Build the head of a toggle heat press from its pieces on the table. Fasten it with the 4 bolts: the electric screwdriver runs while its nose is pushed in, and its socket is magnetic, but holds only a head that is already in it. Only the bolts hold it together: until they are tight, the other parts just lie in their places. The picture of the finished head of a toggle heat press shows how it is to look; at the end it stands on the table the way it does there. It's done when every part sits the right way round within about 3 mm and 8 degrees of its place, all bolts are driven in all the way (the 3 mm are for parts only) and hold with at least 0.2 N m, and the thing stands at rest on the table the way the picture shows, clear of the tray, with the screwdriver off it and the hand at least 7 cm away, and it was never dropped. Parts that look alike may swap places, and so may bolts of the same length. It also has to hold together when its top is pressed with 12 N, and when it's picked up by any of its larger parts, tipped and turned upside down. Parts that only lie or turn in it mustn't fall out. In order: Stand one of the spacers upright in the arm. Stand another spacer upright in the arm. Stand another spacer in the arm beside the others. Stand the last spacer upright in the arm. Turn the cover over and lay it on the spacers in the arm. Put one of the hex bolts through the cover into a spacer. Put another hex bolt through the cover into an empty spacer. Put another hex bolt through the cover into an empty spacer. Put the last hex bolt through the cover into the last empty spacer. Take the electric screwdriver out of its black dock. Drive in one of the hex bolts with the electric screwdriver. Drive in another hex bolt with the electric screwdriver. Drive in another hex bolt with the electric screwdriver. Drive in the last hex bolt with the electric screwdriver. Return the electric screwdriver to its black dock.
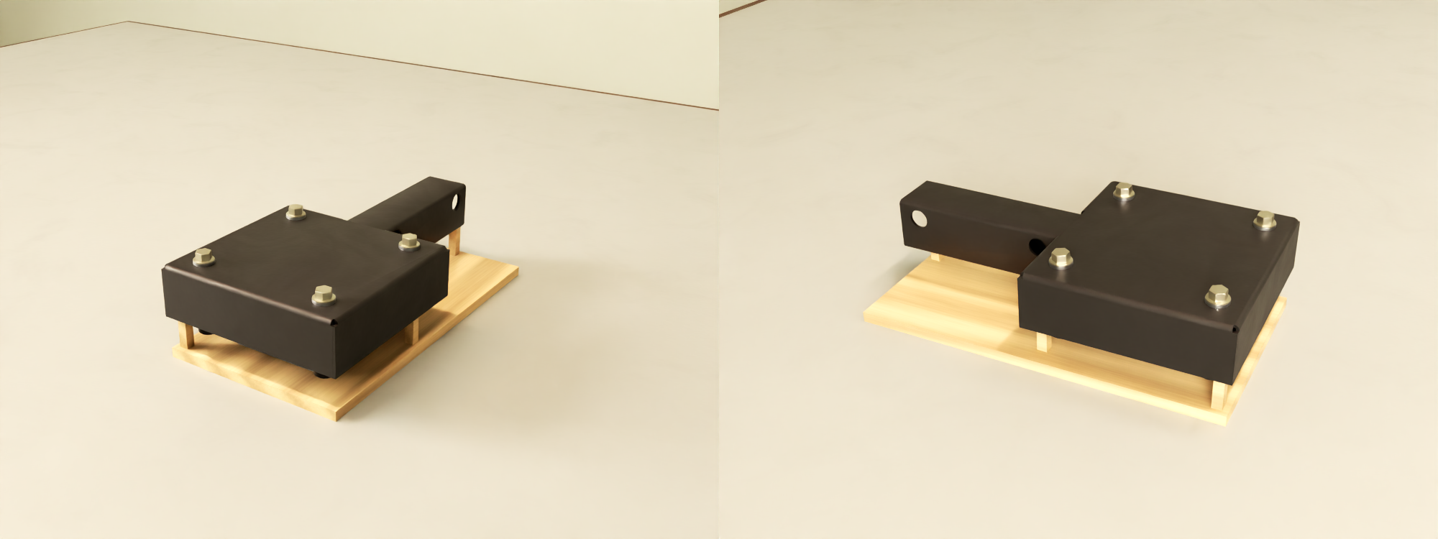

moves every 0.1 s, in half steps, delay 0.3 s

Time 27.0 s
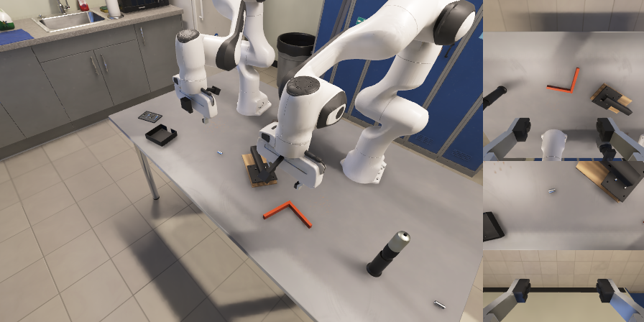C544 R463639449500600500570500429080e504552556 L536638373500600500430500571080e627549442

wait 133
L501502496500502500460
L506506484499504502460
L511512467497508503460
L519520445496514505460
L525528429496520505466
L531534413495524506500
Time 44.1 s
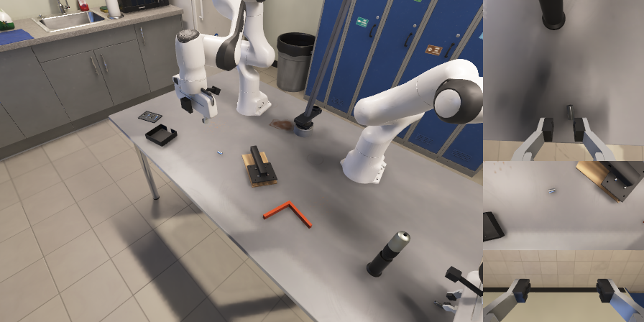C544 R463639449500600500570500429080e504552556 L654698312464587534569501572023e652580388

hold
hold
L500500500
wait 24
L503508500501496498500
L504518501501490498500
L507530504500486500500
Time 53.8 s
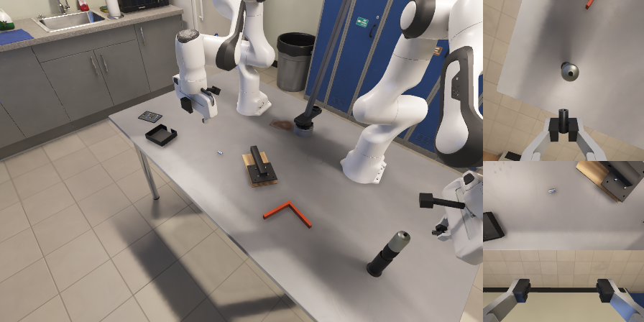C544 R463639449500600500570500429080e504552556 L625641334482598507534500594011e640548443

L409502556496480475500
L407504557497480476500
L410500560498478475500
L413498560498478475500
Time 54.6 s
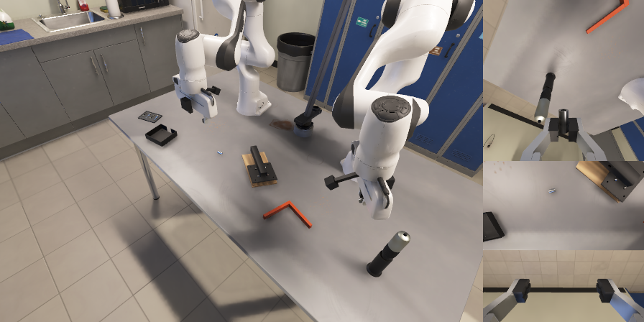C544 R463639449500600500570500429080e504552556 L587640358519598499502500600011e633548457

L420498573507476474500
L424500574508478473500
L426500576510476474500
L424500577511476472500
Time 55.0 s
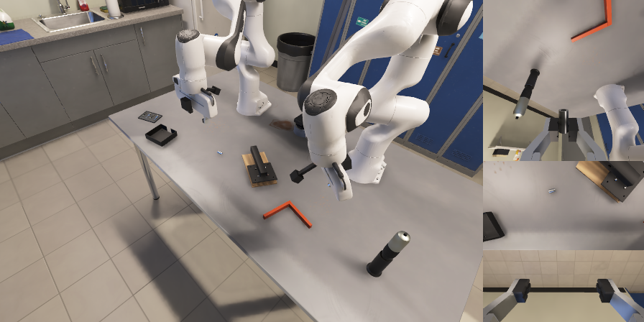C544 R463639449500600500570500429080e504552556 L569640373537593505484501599011e628548450

L422502580512476474500e451536407
L422506583515476473500
L424516580517476475500
L427528577517476475500
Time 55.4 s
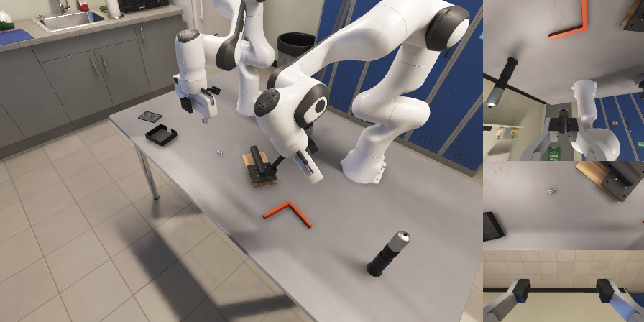C544 R463639449500600500570500429080e504552556 L553640389552584517467501594011e621551436

L431544570515476476500
L436560564516478479500
L444576552515482483500
L450586542512484486500
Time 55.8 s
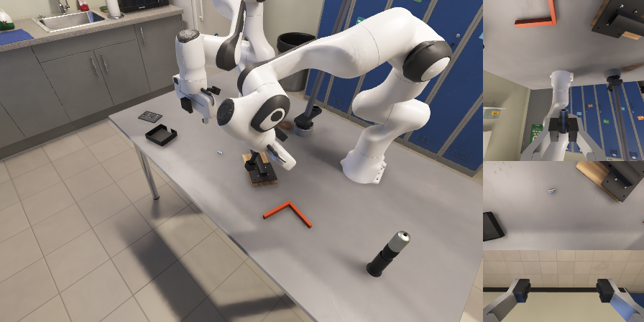C544 R463639449500600500570500429080e504552556 L537642407562571534451501587011e609562419

L460592534511488491500
L471598527508490494500
L476602524507492495500
L476606519504492495500e465570480
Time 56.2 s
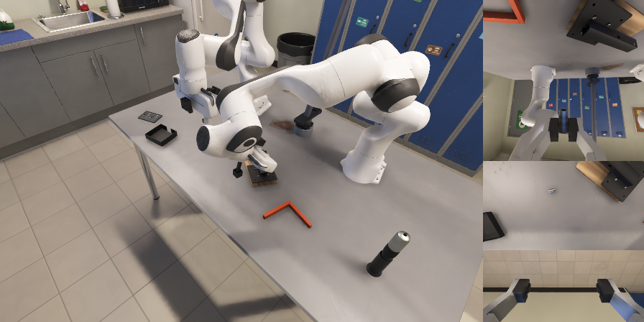C544 R463639449500600500570500429080e504552556 L524657418565558548440501580011e595577410

L478602516504494495500
R500500500 L482592511504494498500
L485572511503496500500
L491550508501496498500
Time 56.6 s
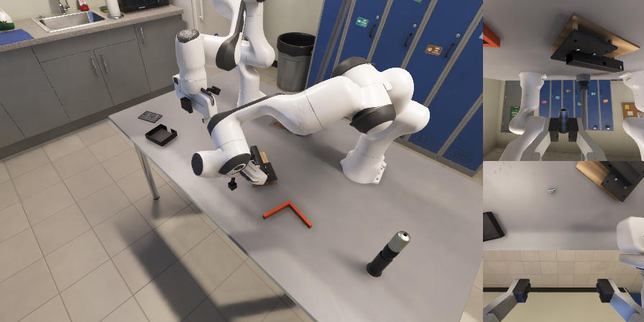C544 R463639449500600500570500429080e504552556 L518677424565552555435500576011e585591406

L496526505
L500510500
hold
L500500500
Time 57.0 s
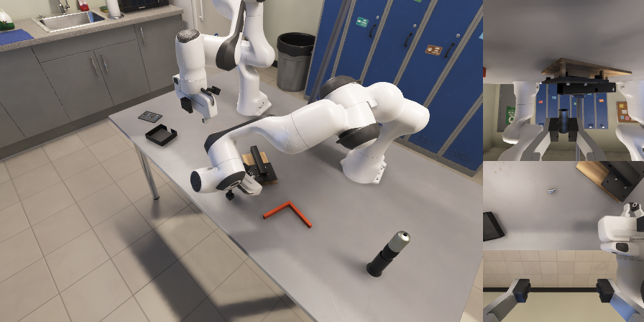C544 R463639449500600500570500429080e504552556 L515693426565550558433500574011e580603405

hold
hold
hold
L500500500500498500500
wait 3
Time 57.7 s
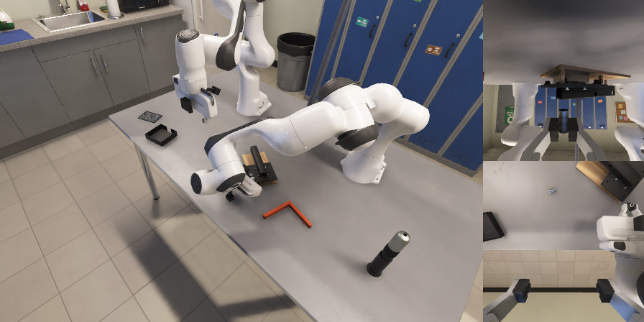C544 R463639449500600500570500429080e504552556 L515694426564550558433500574011e580603405

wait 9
L506504505
L512510511
L518516519
L523520523
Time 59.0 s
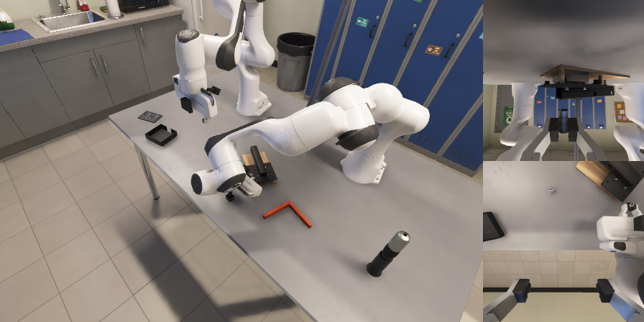C544 R463639449500600500570500429080e504552556 L515694426564550559432500573011e580603405

L520522517
L512520508
L503512503
L502506501
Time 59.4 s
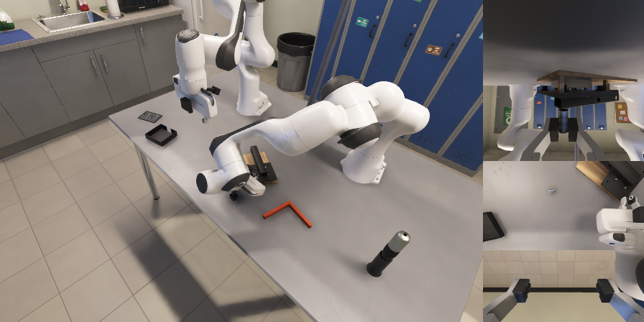C544 R463639449500600500570500429080e504552556 L519698430564549559432500573011e581601404

L500504500
hold
hold
hold
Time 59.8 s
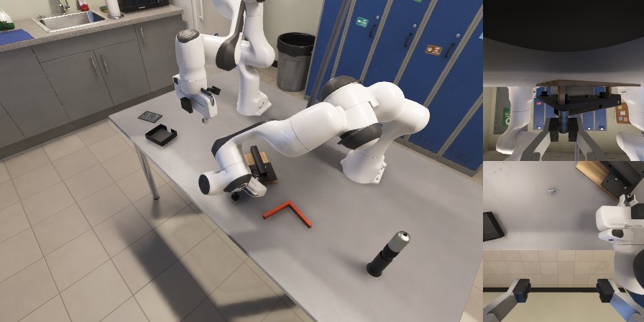C544 R463639449500600500570500429080e504552556 L520700431564550559432500573011e581602404

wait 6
L499502502
hold
hold
L501502498
hold
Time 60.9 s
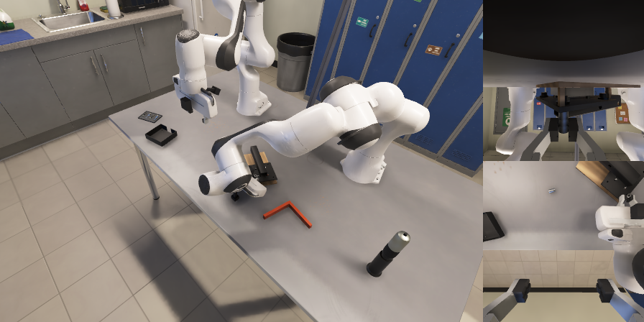C544 R463639449500600500570500429080e504552556 L520701431564550559432500573011e581602404

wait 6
L500500500500500500514
L500500500500500500508
hold
hold
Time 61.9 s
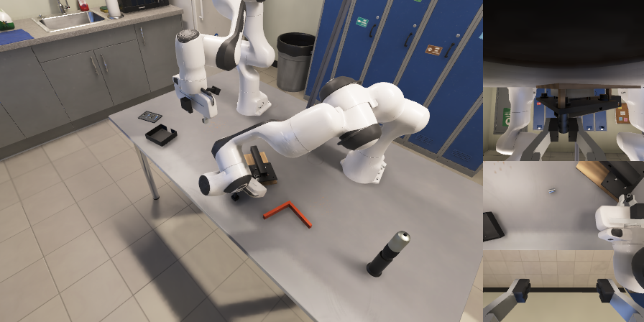C544 R463639449500600500570500429080e504552556 L520701431564550559432500573011e581602404

hold
hold
hold
hold
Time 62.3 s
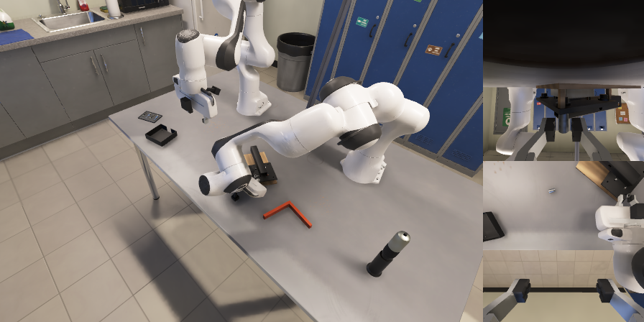C544 R463639449500600500570500429080e504552556 L520701431564550559432500573019e581602404

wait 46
R499502504500500500460 L500496500
R494508516501502498460 L500484500
R488514532504502495460 L500466500500500500505
R479524554505504494460 L498448499
R474532573507506492465 L495442503497504503500e514466505
R466538587509508489500 L487460515491512511500
R464540593511506488500 L480484525487520518500
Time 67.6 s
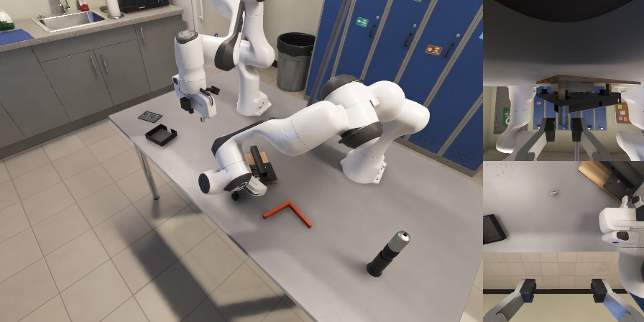C544 R462641453501600501570500428059e504551557 L520698431564550559432500573019e582600404

R464542596509506489500 L474500530484524521500
R465544597511508491500 L474506530482524524500
R462540597511508491500 L474508533483524525500
R457538595509508489500 L472508532485524526500
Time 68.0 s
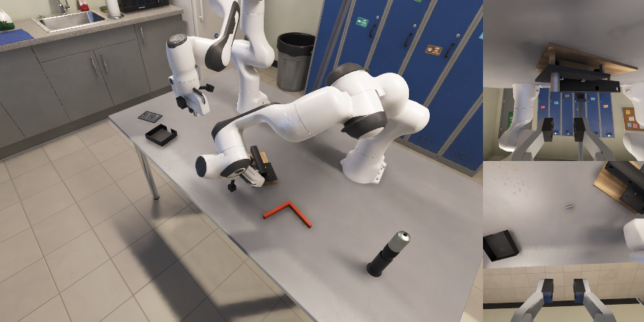C544 R455649470508599507567499425024e504550563 L518689434564557551438500578024e583593408

R454538592509508489500 L472510532486524528500
R452542591509506489500 L471506530486526528500
R451540590509506489500 L471506530488526529500
R445538587509506489500 L472506532489524530500
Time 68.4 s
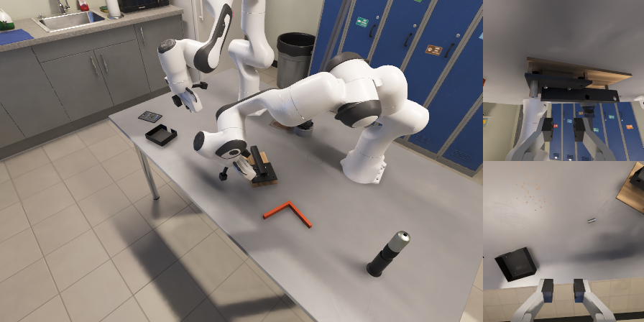C544 R447657491516598512562500422024e503549567 L512691440560573532453500588024e581588414

R442536585509506489500 L474508533491524529500
R440536583508508491500 L474508533492524530500
R443536583508508491500 L472506532495524530500
R448538587508506488500 L471504530495524530500e506488508
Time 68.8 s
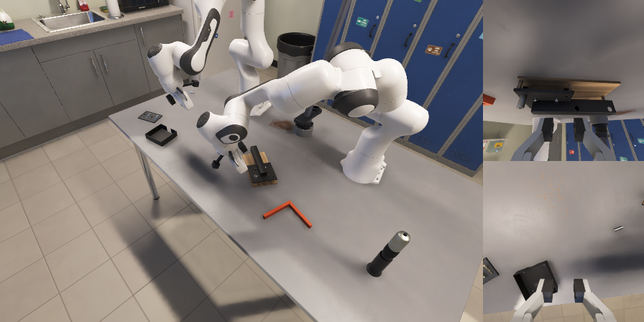C544 R436666510525595517559500419024e498550567 L506693446548587515470500595024e581583420

R455538591508506488500 L471506530496524531500
R461538596509508489500 L472508532499524531500
R468538597509508489500 L469506532499524531500
R475540598508508488500 L469508532501524530500
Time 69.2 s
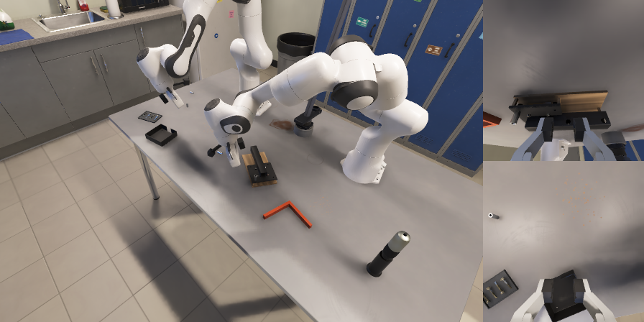C544 R424674528533592521555499416024e490553564 L500694453530595504488500599024e582580423

R487542597508508488500 L470508535502524531500
R495546600509508487500 L471508536505524531500
R498546602509508487500 L471508536505524531500
R501542602508506488500 L471508533506524529500
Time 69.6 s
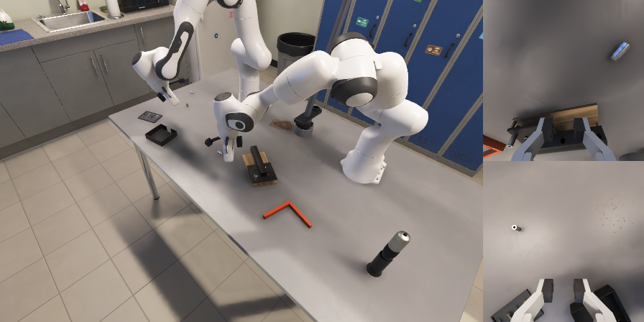C544 R417682548543587524550499413024e481557562 L494695460509600499506500600024e582579425

R505538592506506490500 L471506536509524529500
R506534578506506490500 L471506536510524530500
R503526554504504493500 L471508533512524529500
R501516533504502495500 L471508533513524527500
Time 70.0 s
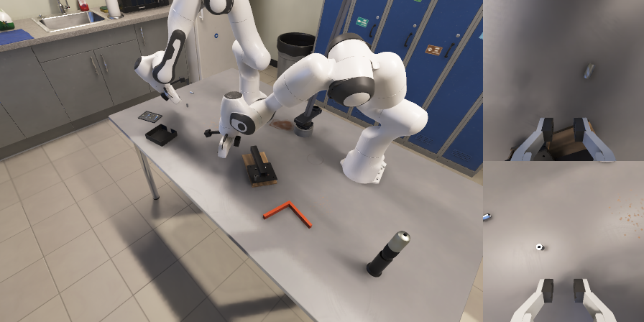C544 R417691570552581526545500411024e472562562 L487697468487599503524500597024e581580426

L469506532513524527500
L475506531513522525500
R500500500 L482504524510516519500
L488502514508510512500
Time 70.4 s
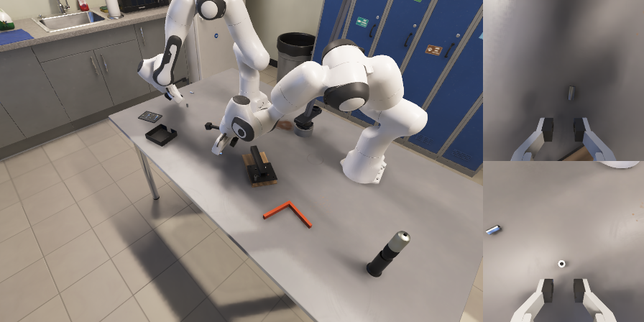C544 R417697582558577527542500409024e466566563 L481698475469594515542500591024e578585426

L495502506
L498502499
hold
L500500500500500500500
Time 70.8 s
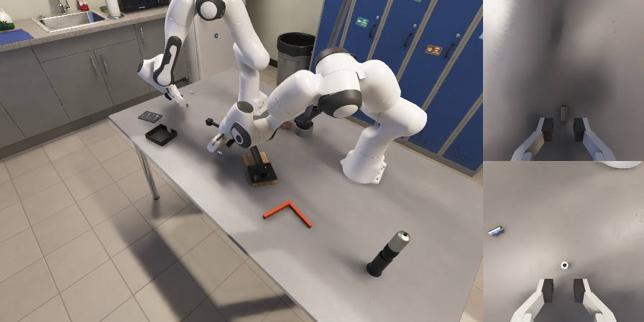C544 R417697583558577527542500409024e465566563 L477698481459587526553500585024e574590426

hold
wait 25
L501508498
L505518497
L507530495e490516502
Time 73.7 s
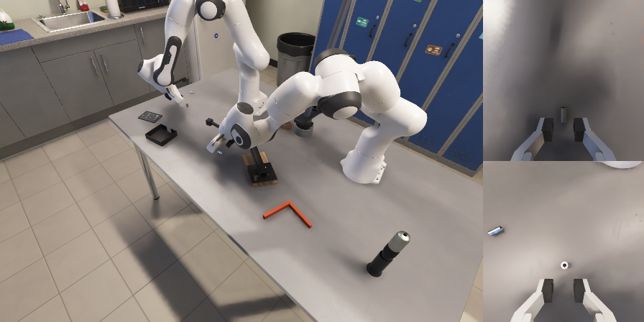C544 R417697583558577527542500409024e465566563 L477699481458587527553500585024e574590425

L507534495
L507536495
L504530498
L503526500
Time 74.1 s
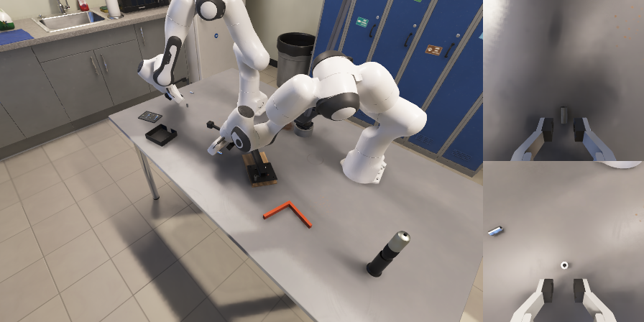C544 R417697583558577527542500409024e465566563 L478703480458587527553500585024e573592426

L500522500
L499512502
L500508500
hold
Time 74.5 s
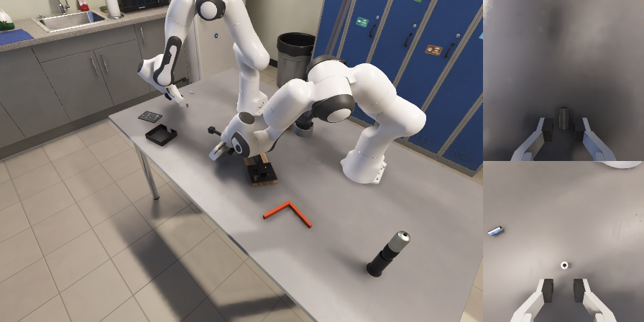C544 R417697583558577527542500409024e466566563 L479709480458587527553500585024e571595428

L502502501
hold
hold
hold
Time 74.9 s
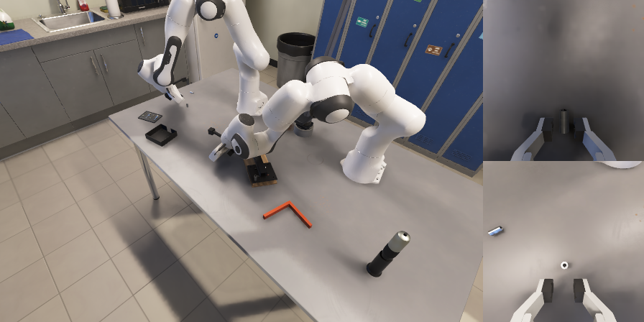C544 R417697583558577527542500409024e465566563 L479711480458587527553500585024e570597429

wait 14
L500500500500500500476
hold
hold
hold
hold
hold
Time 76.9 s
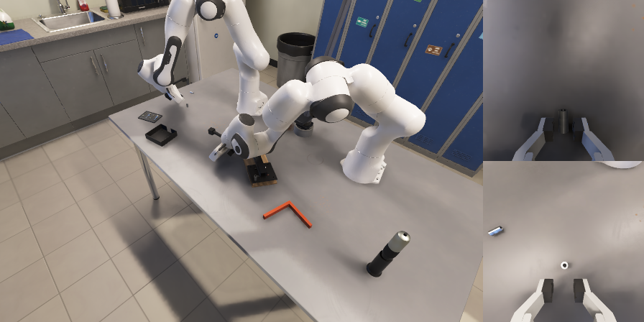C544 R417697583558577527542500409024e465566563 L479711480458587527553500585014e570596429

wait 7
L500490500
L500476500
L502464494497498495500
L509460489492496488500
L516466485487496478500
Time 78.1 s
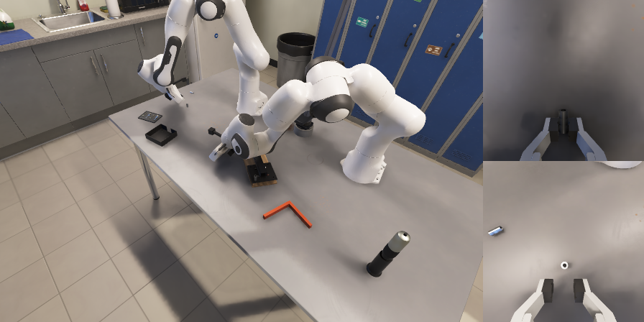C544 R417697583558577527542500409024e465566563 L479710480458587527553500585011e570596429

L523482480483496471500
L528492474479494466500
L530492475479492466500
L528492477481492464500
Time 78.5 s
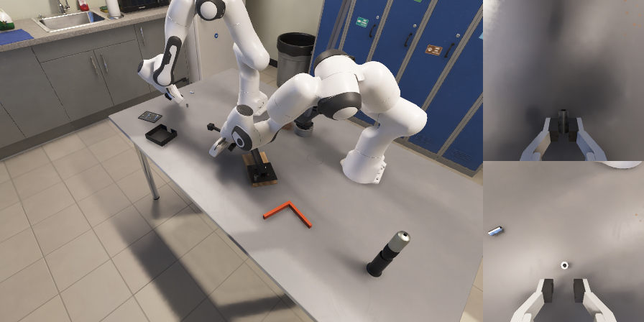C544 R417697583558577527542500409024e465566563 L480703478465591521552500586011e575590425

L527494476481494464500
L525492474481494464500
L525490477481494464500e494502513
L525490477481494464500
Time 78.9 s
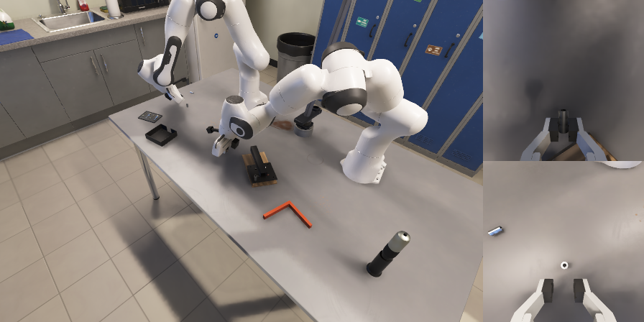C544 R417697583558577527542500409024e465566563 L487702473488599507547500588011e578586425

L525492477482492463500
L525492477483492464500
L525492474483494464500
L525494474482494463500
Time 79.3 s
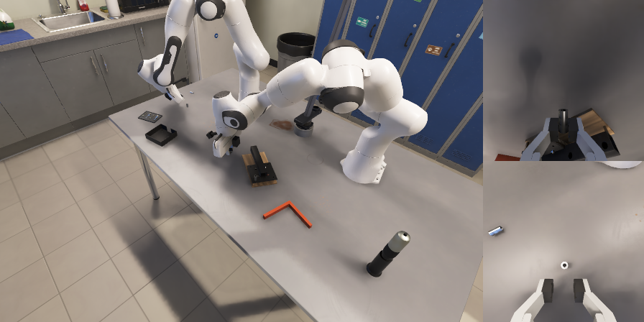C544 R417697583558577527542500409024e466566563 L492700468513599494544500590011e577585427

L525494477482494463500
L524494476482494463500
L524492476485494463500
L524492476485494463500
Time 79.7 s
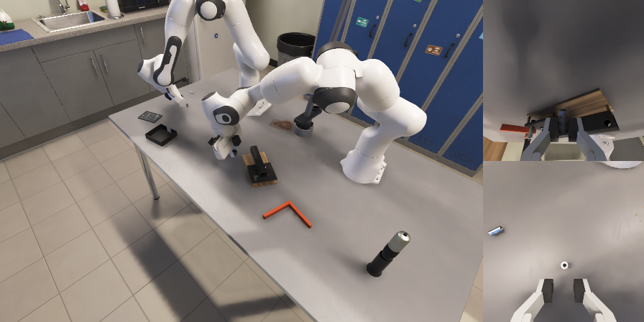C544 R417697583558577527542500409024e466566563 L498698463539591485539499592011e573589431

L524492476485494463500
L524494476483494461500
L524494476485494463500
L520494480488494468500
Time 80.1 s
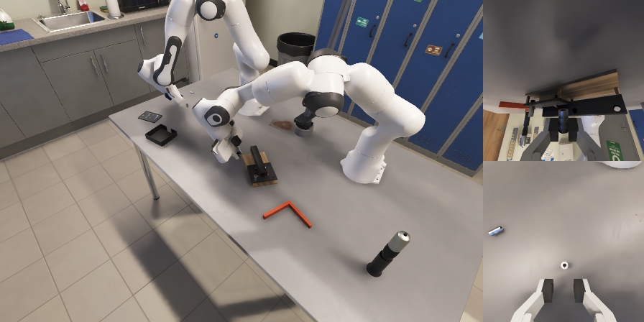C544 R417697583558577527542500409024e466566563 L504696458562575478534499594011e568596436

L513496485491496476500
L507498492493498486500
hold
hold
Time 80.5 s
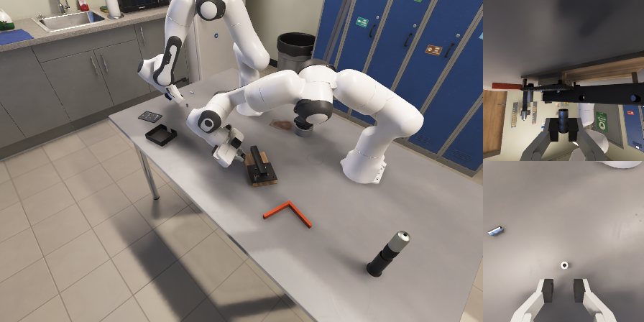C544 R417697583558577527542500409024e466566563 L509694453580555476529499596011e564606441

hold
hold
hold
hold
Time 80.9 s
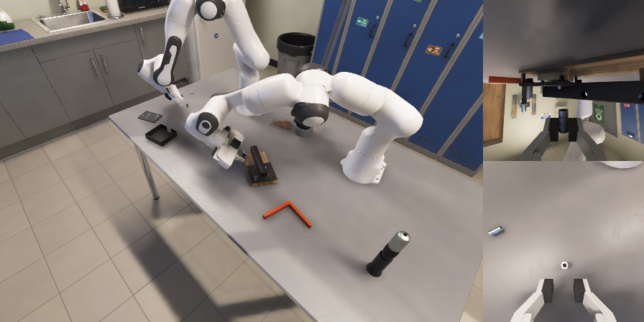C544 R417697583558577527542500409024e465566563 L510694452583549475529500596011e562609442

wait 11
L502502501
L510506498
L518512495
L525518490
L529522491
L522522493
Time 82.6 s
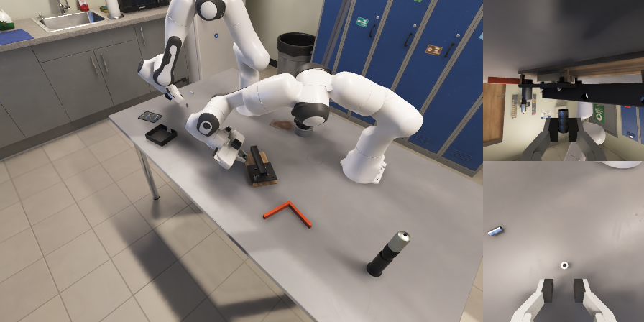C544 R417697583558577527542500409024e465566563 L511695452583549475529500596011e563609442

L511518496
L503512500
L501506498
L498502499e501504493
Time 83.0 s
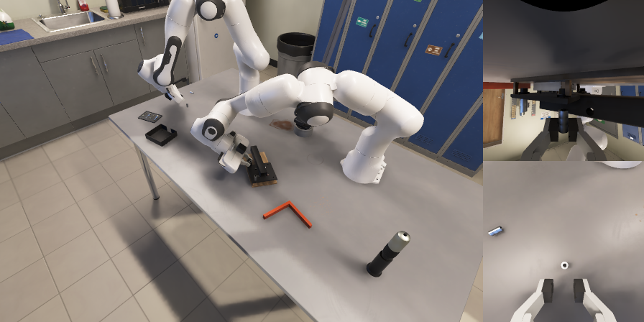C544 R417697583558577527542500409024e465566563 L516699450583549475529500596011e564606439

L500502500
hold
hold
hold
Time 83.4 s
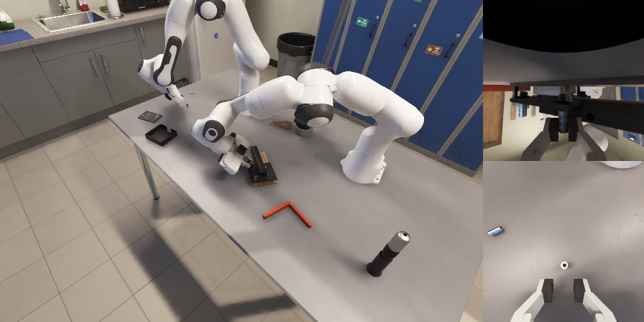C544 R417697583558577527542500409024e465566563 L516700450583550475529500596011e564607438

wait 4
L500502500
hold
L500502500
L500502500
L500504500
hold
